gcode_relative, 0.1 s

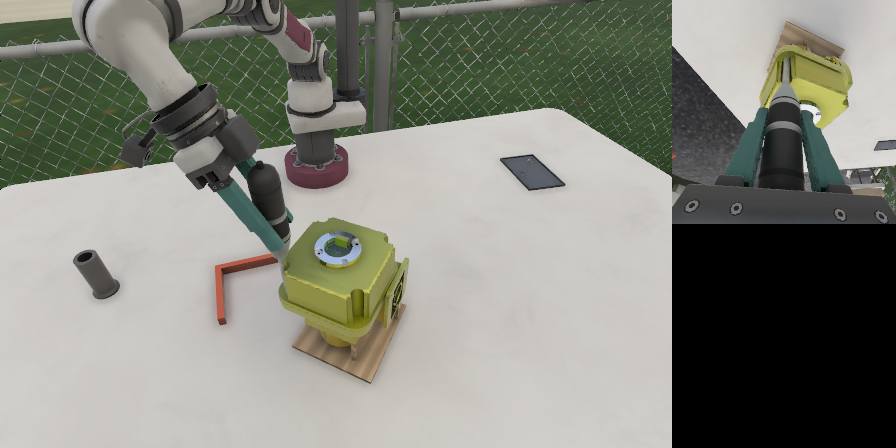R 517 -128 265, 15 41 -90, -93 37 1, 35. Camera 866 -125 561, -74 15 -65, 22 97 -4

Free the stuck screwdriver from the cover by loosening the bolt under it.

G91 G1 X0.0 Y0.0 Z0.0 A0.0 B0.0 C0.0 S0.0
